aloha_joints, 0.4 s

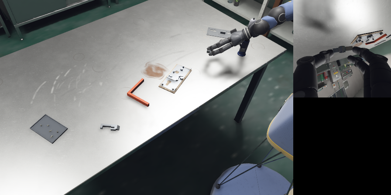R joints 75 75 -102 133 -13 -23 18, 658 -210 86, 61 55 -57, -38 84 39, 47, tips 0 -36 176, 15 40 178, -15 28 177. Torso joints 628. Base. Camera 95 848 997, 47 -45 -76, -70 -72 0
[1.303, 1.307, -1.781, 2.330, -0.223, -0.405, 0.312, 0.31, 0.000, -0.036, 0.176, 0.015, 0.040, 0.178, -0.015, 0.028, 0.177, 0.628, 0.000, 0.000, 0.000]

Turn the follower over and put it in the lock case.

[1.483, 1.229, -1.716, 2.247, -0.597, -0.187, 1.052, 0.21, 0.000, -0.026, 0.174, 0.015, 0.026, 0.175, -0.015, 0.027, 0.177, 0.627, 0.000, 0.000, -0.001]
